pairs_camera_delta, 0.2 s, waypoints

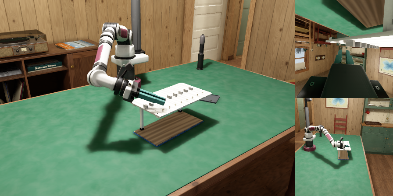R 51 10 951, 94 33 11, 6 -45 89, 12. Camera 570, 0 -91 -41

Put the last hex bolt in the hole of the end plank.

position x=+16 y=-15 z=+19 rotation rx=-11.9 ry=-11.5 rz=-0.3
